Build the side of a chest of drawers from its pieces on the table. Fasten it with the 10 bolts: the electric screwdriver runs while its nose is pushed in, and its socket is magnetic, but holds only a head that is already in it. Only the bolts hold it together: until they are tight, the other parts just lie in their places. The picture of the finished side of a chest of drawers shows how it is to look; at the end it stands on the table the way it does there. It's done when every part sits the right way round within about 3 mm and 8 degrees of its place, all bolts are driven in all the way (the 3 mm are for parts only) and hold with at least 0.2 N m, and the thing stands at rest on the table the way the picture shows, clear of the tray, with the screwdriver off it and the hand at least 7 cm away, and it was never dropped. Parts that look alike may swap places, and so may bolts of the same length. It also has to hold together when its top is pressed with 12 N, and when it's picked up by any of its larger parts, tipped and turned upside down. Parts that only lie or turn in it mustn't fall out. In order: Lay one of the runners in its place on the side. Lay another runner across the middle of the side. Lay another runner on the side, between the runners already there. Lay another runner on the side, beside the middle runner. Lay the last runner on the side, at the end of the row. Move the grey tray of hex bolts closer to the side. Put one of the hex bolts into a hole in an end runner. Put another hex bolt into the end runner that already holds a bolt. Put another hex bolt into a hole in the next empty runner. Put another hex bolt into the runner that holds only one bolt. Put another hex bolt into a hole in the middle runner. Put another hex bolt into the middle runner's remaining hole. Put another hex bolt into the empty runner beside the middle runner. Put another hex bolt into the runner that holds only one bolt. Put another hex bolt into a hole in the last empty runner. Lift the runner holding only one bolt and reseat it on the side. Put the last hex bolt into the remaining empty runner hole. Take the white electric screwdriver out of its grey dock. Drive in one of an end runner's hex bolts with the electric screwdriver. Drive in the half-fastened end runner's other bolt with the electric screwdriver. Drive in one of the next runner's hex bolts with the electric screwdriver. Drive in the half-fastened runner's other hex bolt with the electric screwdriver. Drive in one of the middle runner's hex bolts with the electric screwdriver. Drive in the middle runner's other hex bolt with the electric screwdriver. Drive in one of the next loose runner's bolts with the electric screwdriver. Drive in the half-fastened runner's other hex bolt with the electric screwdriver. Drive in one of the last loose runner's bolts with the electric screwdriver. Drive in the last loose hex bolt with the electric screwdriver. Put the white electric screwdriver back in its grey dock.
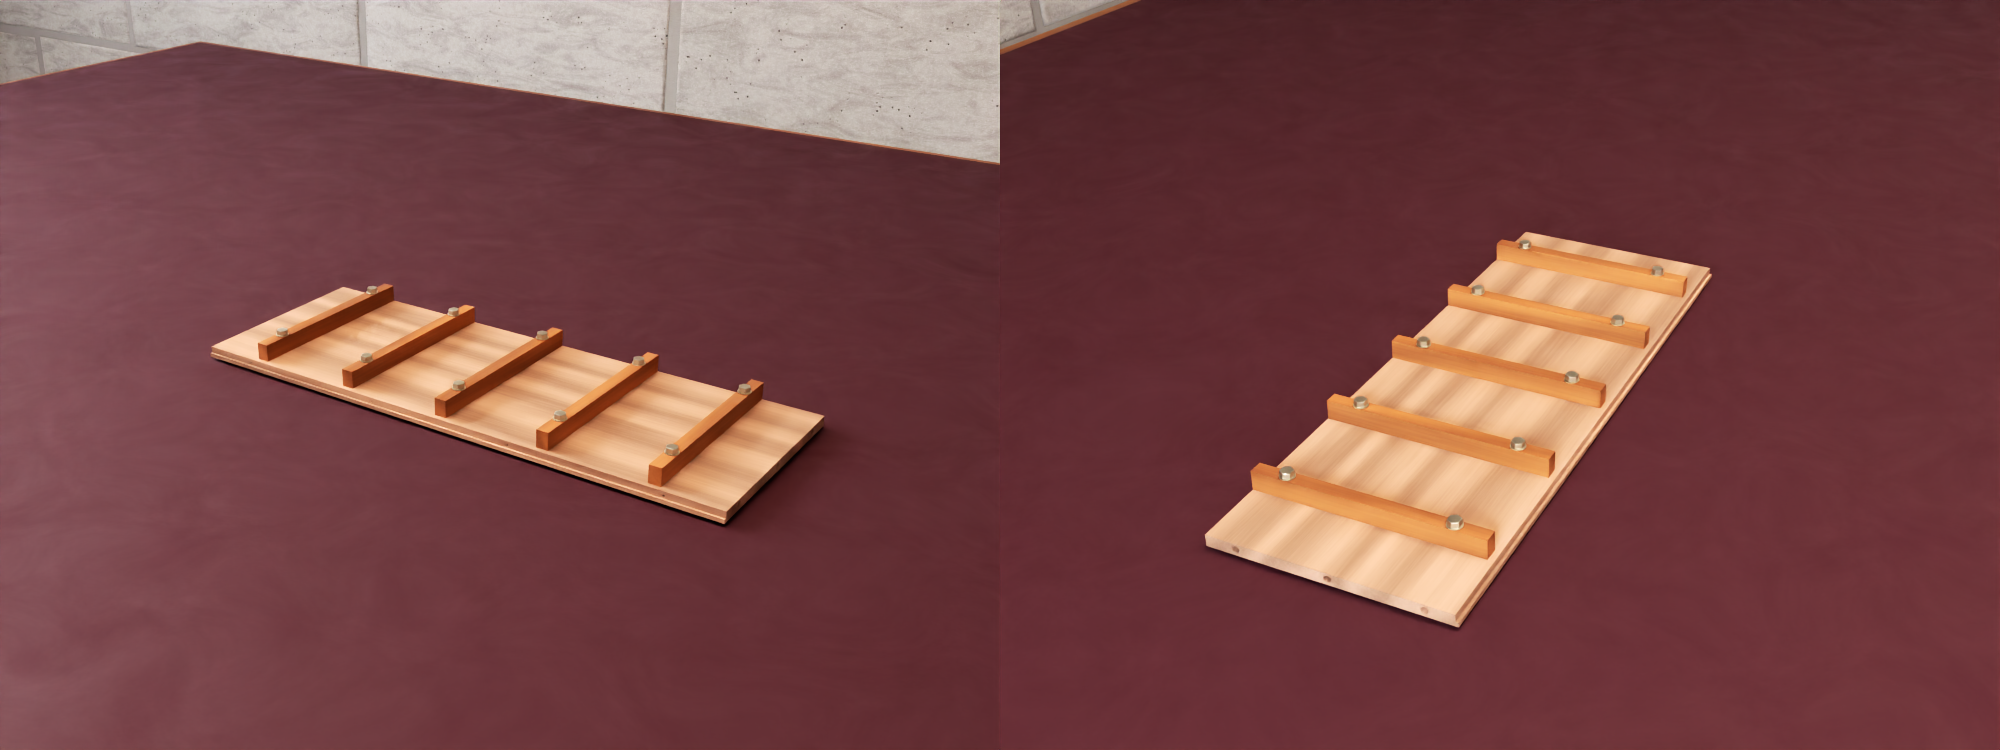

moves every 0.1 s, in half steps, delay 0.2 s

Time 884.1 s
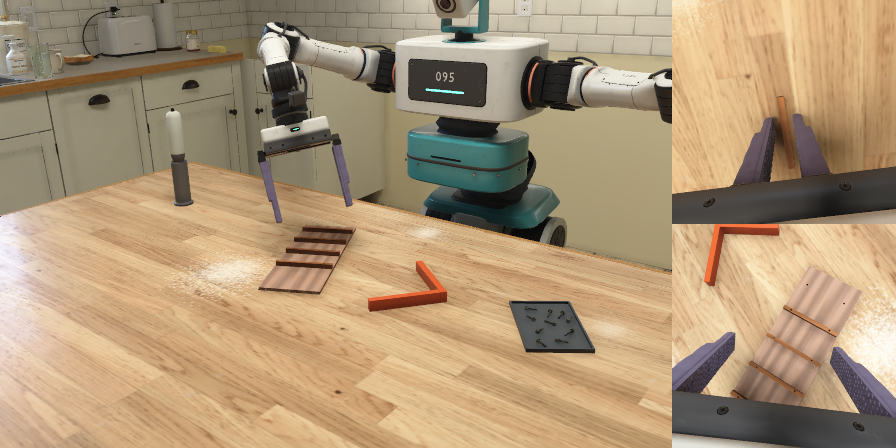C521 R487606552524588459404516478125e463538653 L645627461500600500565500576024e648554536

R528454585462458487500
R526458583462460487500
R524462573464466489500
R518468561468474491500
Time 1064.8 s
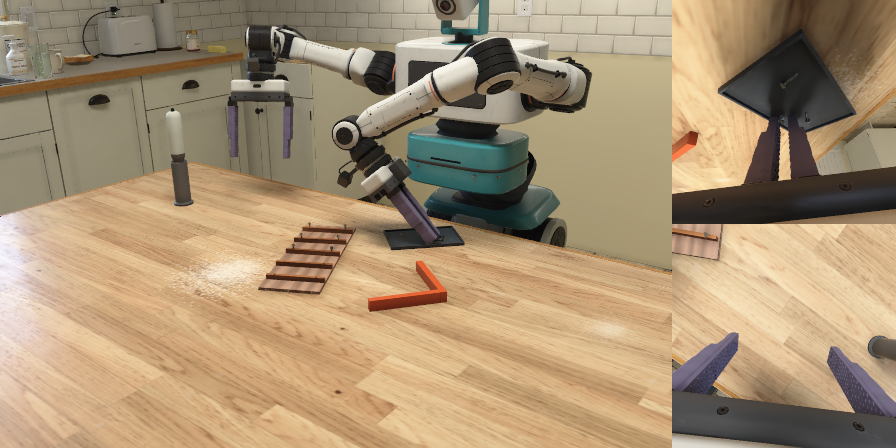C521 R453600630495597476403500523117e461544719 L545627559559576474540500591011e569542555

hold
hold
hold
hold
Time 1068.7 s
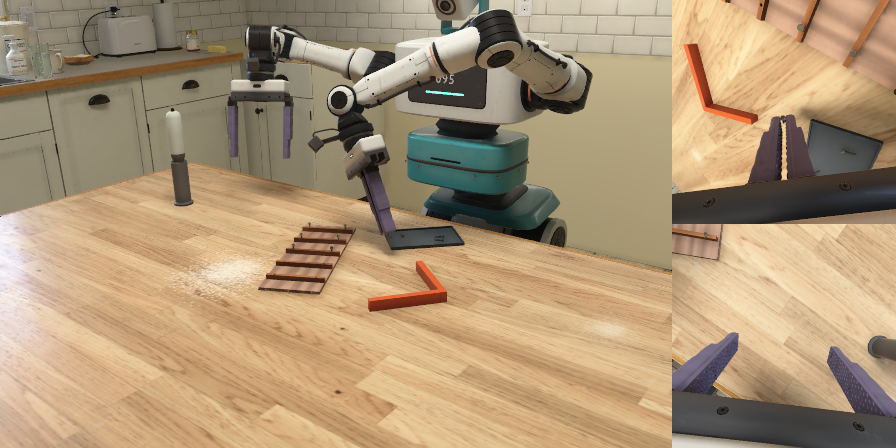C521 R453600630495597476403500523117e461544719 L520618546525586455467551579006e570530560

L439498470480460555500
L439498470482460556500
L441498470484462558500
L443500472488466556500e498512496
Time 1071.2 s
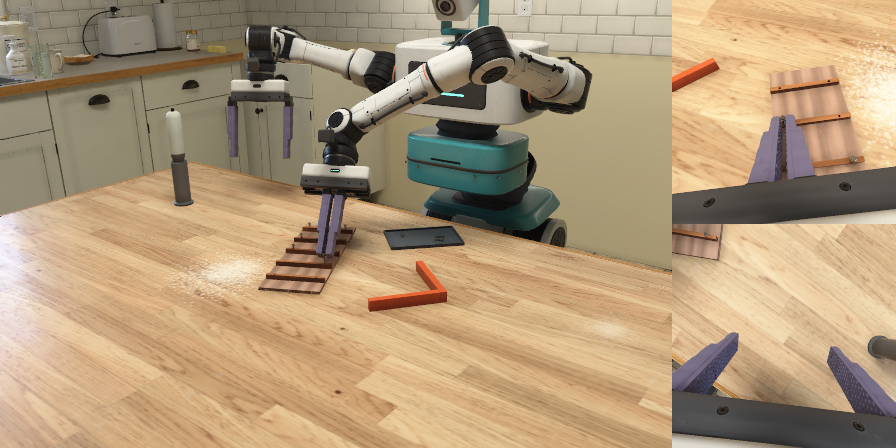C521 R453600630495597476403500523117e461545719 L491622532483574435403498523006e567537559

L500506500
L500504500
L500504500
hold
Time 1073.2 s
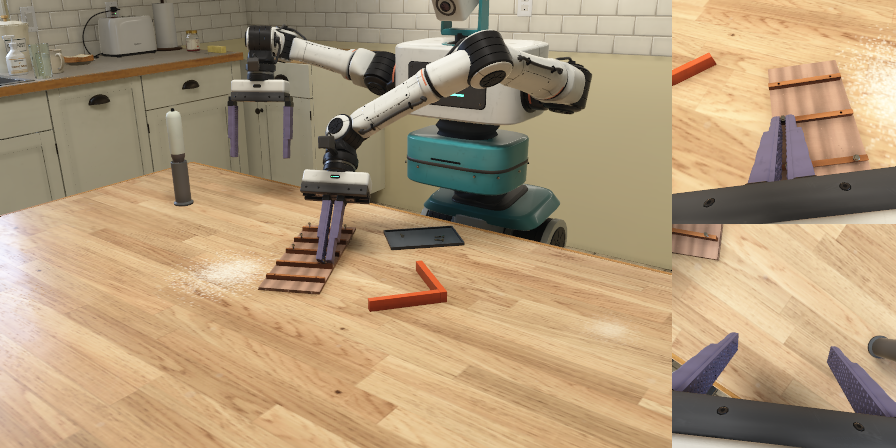C521 R453600630495597476403500523117e461545719 L490626532483574435403498523006e566539559

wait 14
L500502500500500500514
L500502500500500500506
hold
hold
hold
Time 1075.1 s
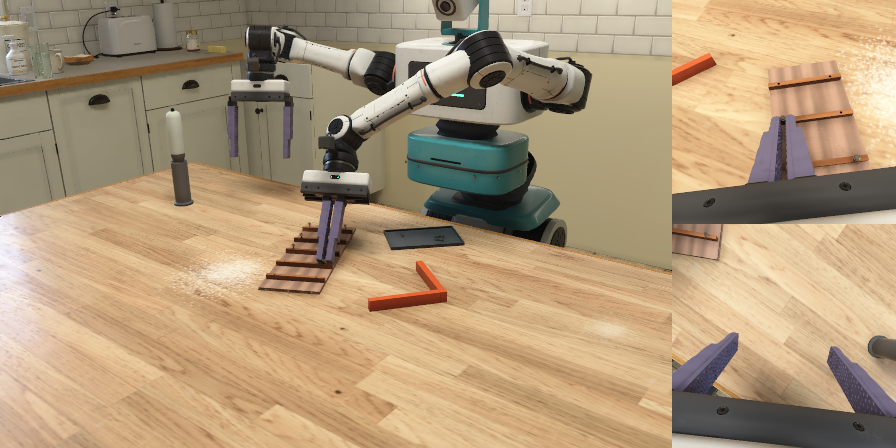C521 R453600630495597476403500523117e461545719 L490626532483574435403498523016e566539559

hold
L500498500
L500494502
L502488506502500500500
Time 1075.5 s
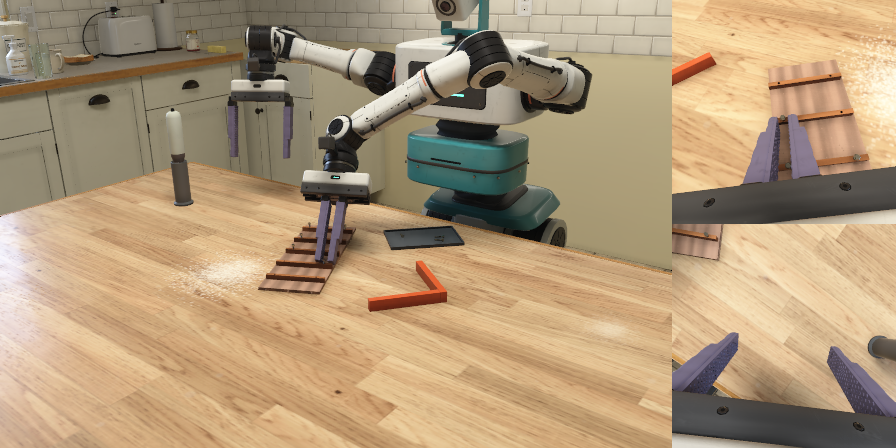C521 R453600630495597476403500523117e461545719 L491626532483574435403498523012e566539559

L506480510504498502500
L514478514508496506500
L525478521516494512500
L539480525527488519503
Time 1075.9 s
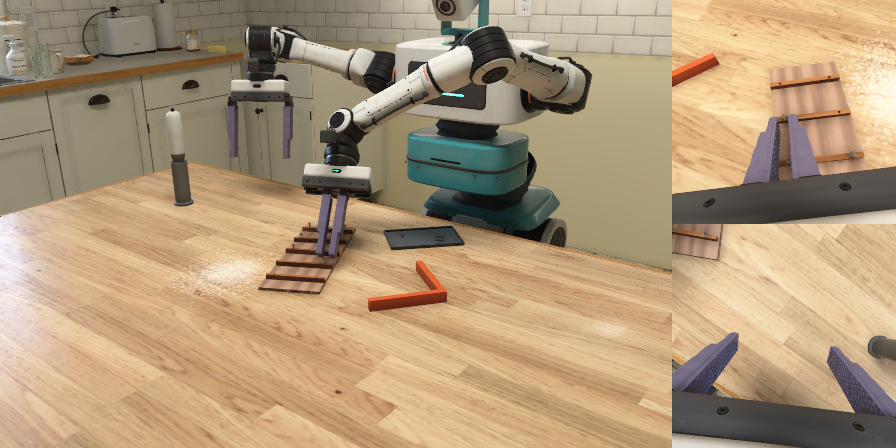C521 R453600630495597476403500523117e461545719 L492623533482575436403496522012e567537559

L551486527537484523500
L561494530547480527500
L569496534555476528500
L571498534559474528496
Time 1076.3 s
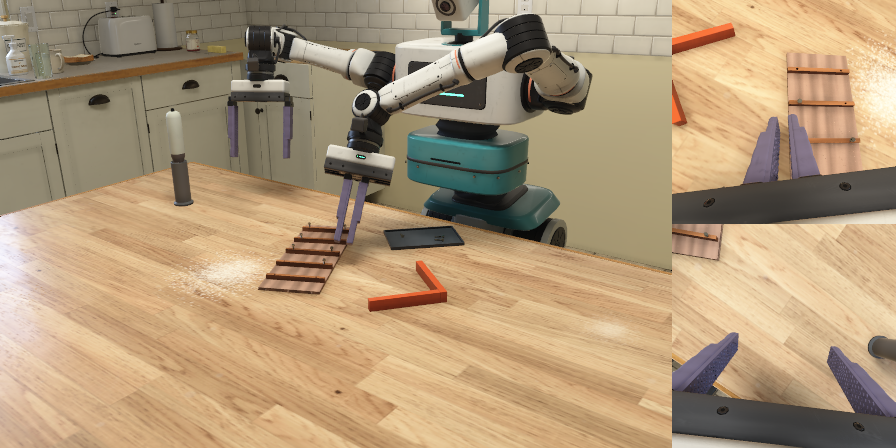C521 R453600630495597476403500523117e461545719 L501619539475584453403476510015e580532550

L571500536561474526500e633528450
L573502536563474522500
L573502536566472518500
L573502534566472514500
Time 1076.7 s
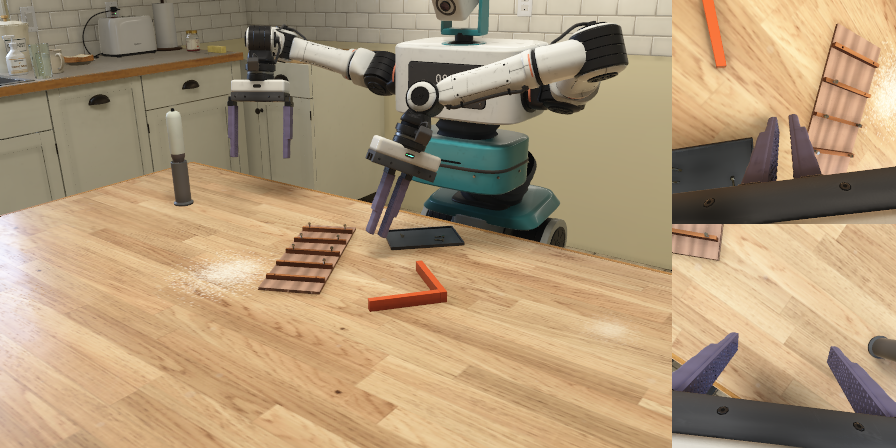C521 R453600630495597476403500523117e461544719 L517618547462591486412459477011e609535537

L575502534566474512500
L573502534566478508500
L569504532564480506500
L559508530556482504500
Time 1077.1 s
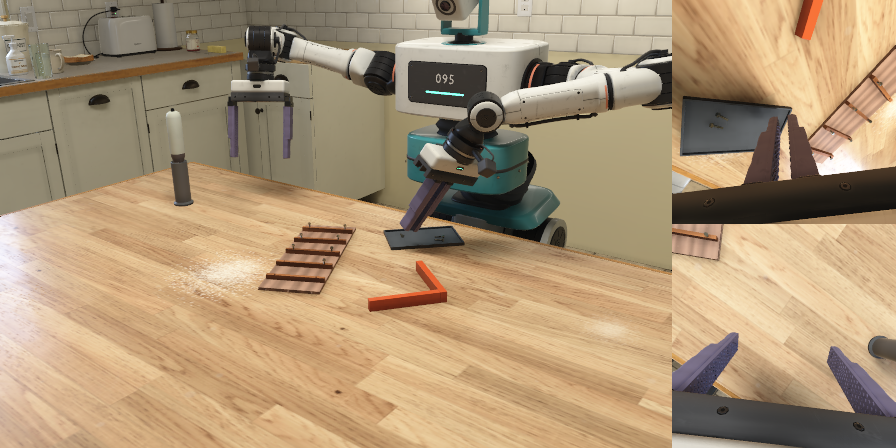C521 R453600630495597476403500523117e461544719 L533618555451584521425471441011e638548534

L547516523546488501500
L532518515532492499500
L520520509520496499500
L510520506510498498500
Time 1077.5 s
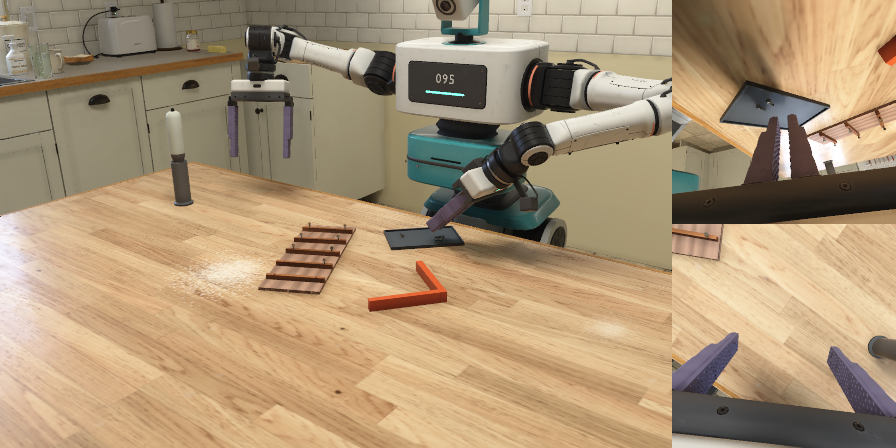C521 R453600630495597476403500523117e461544719 L545621561444570545433495426011e655558539

L504516502
L502508500
L500504500
hold
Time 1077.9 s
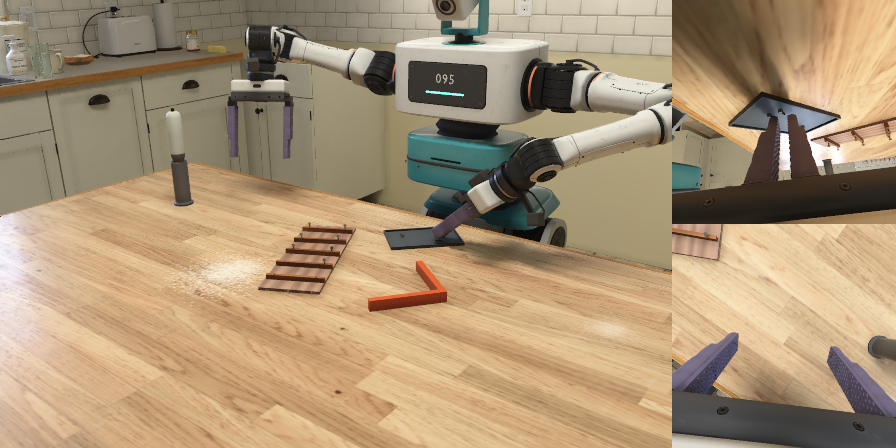C521 R453600630495597476403500523117e461544719 L547624562444567549434500425011e657561540

L500500500
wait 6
L500502500
L500506500
L500508500
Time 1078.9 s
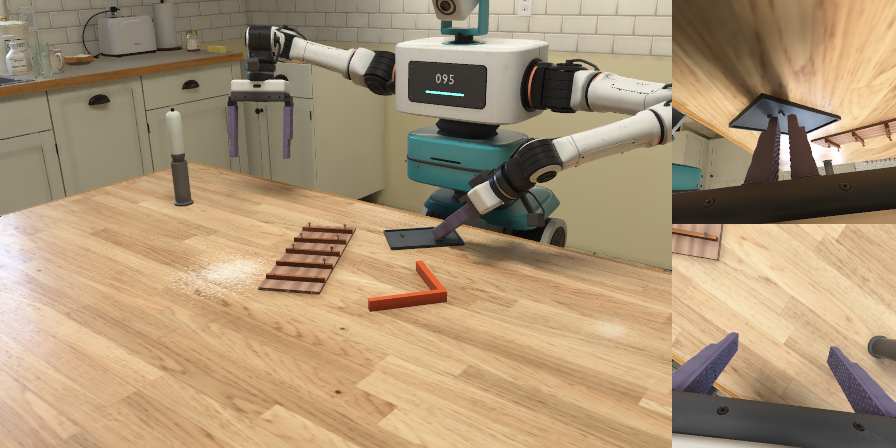C521 R453600630495597476403500523117e461544719 L547624562444567549434500425011e657561540

L500508500
L502506500
L502504500
L500504500
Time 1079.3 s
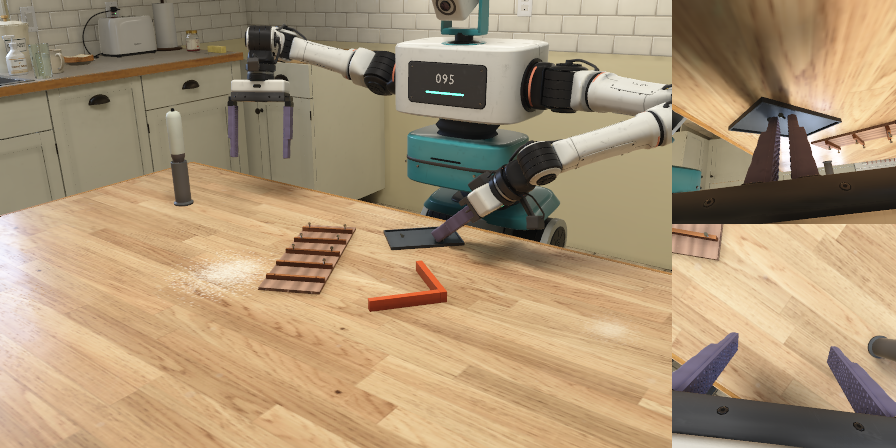C521 R453600630495597476403500523117e461544719 L547626562444567549434500425011e657561540

hold
L500500500
L500500500500500500495
hold
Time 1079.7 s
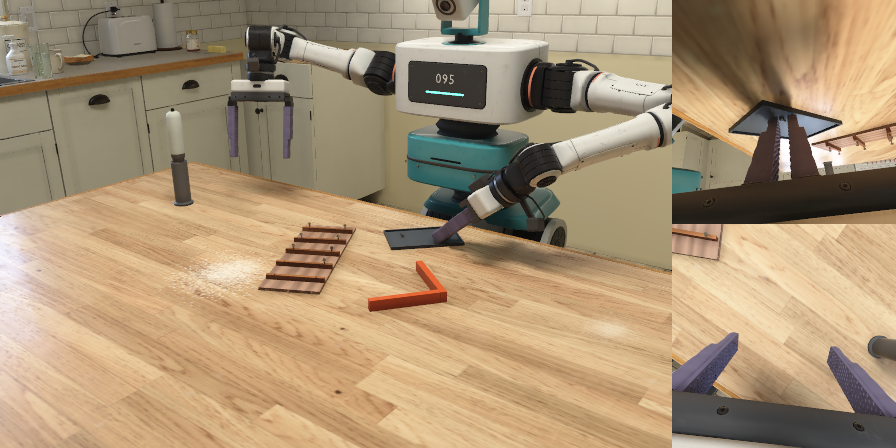C521 R453600630495597476403500523117e461544719 L547627562444567549434500425011e657561540

hold
hold
hold
hold
L500500500500500500497
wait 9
L500498500
L500492500
L498484500
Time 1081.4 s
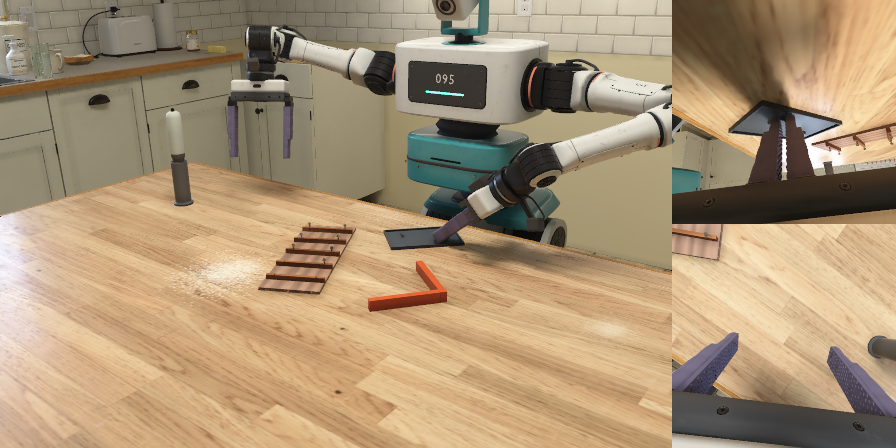C521 R453600630495597476403500523117e461544719 L547627562444567549434500425006e657561540

L496480500496502500500
L486476496490504502500
L472474491482508502500
L456478487470512501500e455468481
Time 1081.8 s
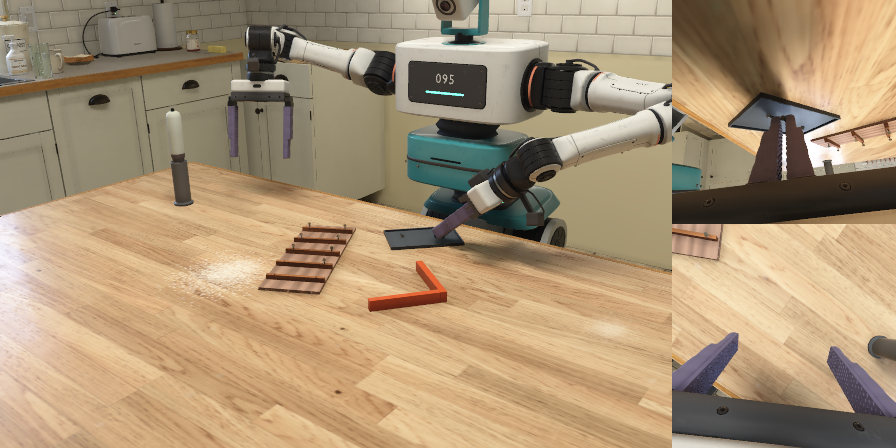C521 R453600630495597476403500523117e461544719 L547624562444568548434499425006e657561540

L443484480460518503500
L429490476452524501500
L419496472444526498500
L413498470442530498500e386446491
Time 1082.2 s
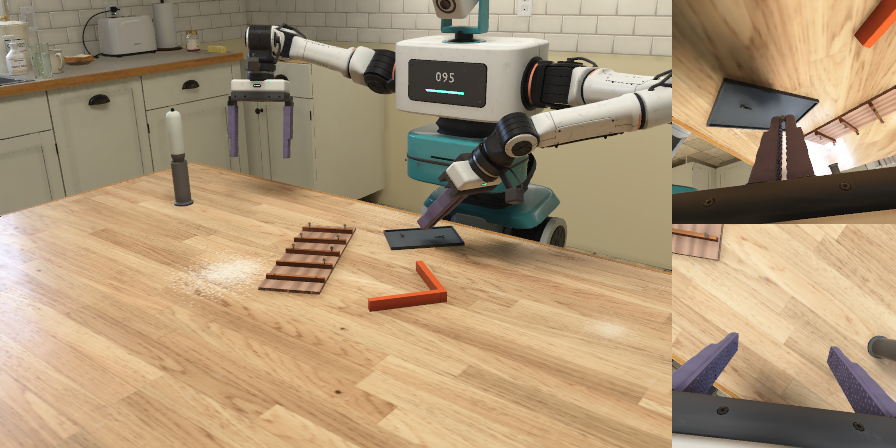C521 R453600630495597476403500523117e461544719 L537619559447576538427483434006e647555536

L413500470442532496500
L413498470442532492500
L413496470442532488500
L413500470444534484500
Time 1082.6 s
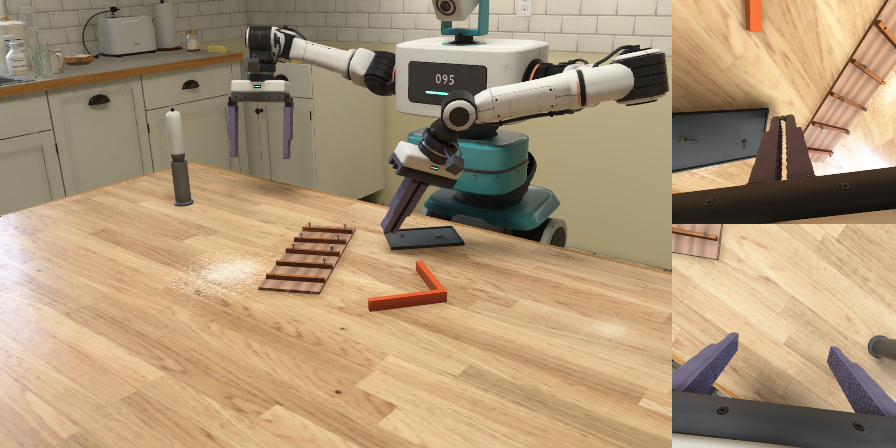C521 R453600630495597477403500523117e461545719 L519618552456589513414462465006e622544533

L413500470444534482500
L413498470447534481500
L413498470449534477500
L417502472451532475500
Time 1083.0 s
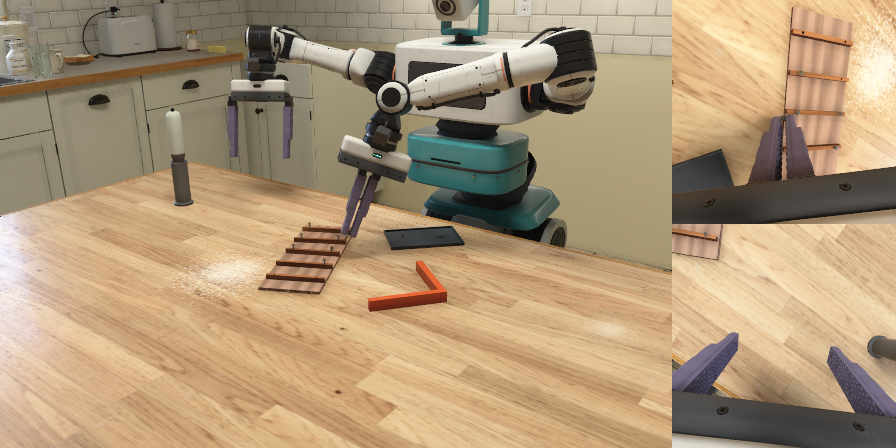C521 R453600630494597477403500523117e461544719 L499618545466593484406467504006e593537541

L423504474455530475500
L437510476463526477500
L449514481471520481500
L466518487480512485500
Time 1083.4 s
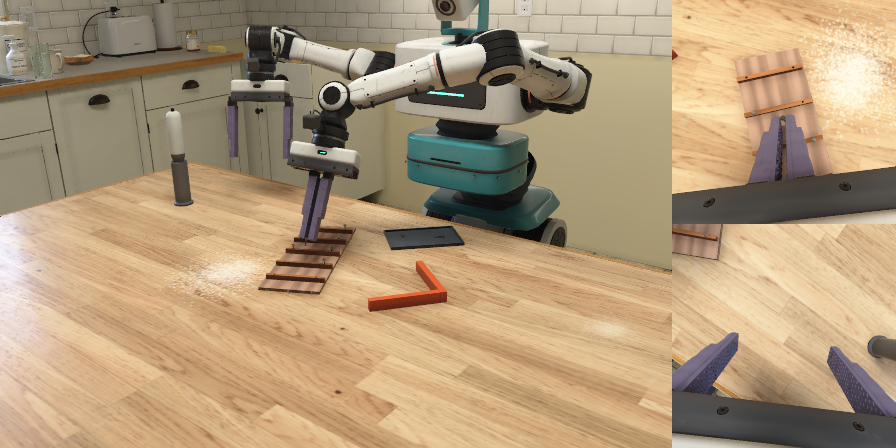C521 R453600630494597477403500523117e461544719 L481618539477588458407493536006e568539557

L482518494488506492500
L492516496494504498500
L498512498
L502508500
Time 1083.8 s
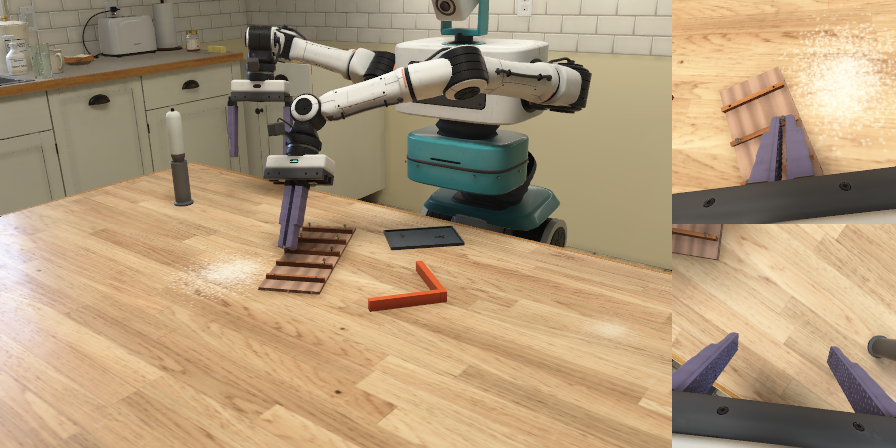C521 R453600630495597477403500523117e461544719 L473621536483583446411511545006e557546568

hold
hold
hold
hold
